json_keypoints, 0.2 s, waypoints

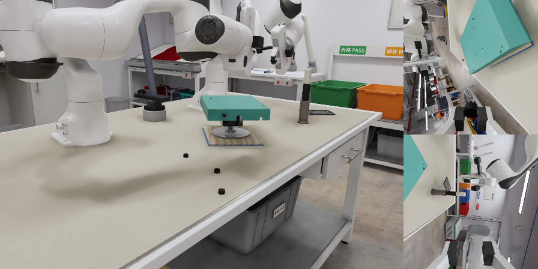R 503 -46 325, -17 98 -14, -5 13 99, 28. L 421 254 271, 9 -88 -47, -6 47 -88, 15. Camera 1067 -962 345, -61 74 -28, 77 64 2
{"right": {"points": [523.3, -162.8, 342.1, 504.4, -48.8, 301.7, 501.9, -42.5, 349.1]}, "left": {"points": [409.7, 359.3, 327.7, 419.7, 262.2, 255.8, 421.6, 246.0, 286.3]}}

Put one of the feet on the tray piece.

{"right": {"points": [522.6, -163.8, 337.7, 515.8, -45.1, 308.9, 515.1, -43.2, 356.8]}, "left": {"points": [423.9, 314.8, 332.0, 432.5, 206.1, 280.8, 433.2, 199.2, 299.5]}}
